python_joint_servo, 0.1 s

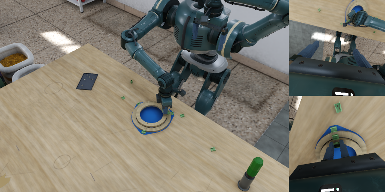R joints 86 -3 -105 82 -92 75 -56, 397 95 801, 0 0 -100, 61 79 0, 19. L joints -8 137 52 109 -32 101 -129, 285 207 1216, 0 0 -100, 0 -100 0, 110. Torso joints 340. Base. Camera 1043 619 1759, -48 -51 -72, -70 71 -3
right.servo_j([1.498, -0.054, -1.829, 1.432, -1.610, 1.307, -0.986])
right.gripper.move(0.019)
left.servo_j([-0.137, 2.393, 0.912, 1.895, -0.559, 1.767, -2.245])
left.gripper.move(0.110)
torso.move(0.340)
base.move(0.000, 0.000, 0.000)

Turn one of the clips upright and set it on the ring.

right.servo_j([1.495, -0.054, -1.833, 1.431, -1.614, 1.303, -0.985])
right.gripper.move(0.000)
